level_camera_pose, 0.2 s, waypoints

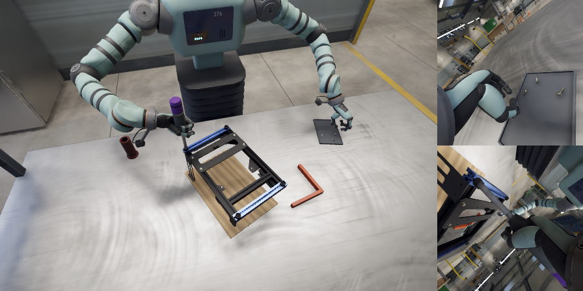R -91 492 455, 82 18 -54, 51 19 84, 0, tips 31 55 86, 17 29 62, 4 28 61. L 500 725 675, -1 98 -19, -73 12 68, 5, tips 14 -27 90, 15 -52 92, 6 -37 63. Base. Camera 744, -3 77 64, 100 4 0
R477623364582518446551519584000t500500500i500500500m500500500 L625681419499598481427512568005t500500500i500500500m500500500 B500500500

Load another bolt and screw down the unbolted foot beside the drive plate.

R477620364582517446551519584000t498504498i503509485m500512485
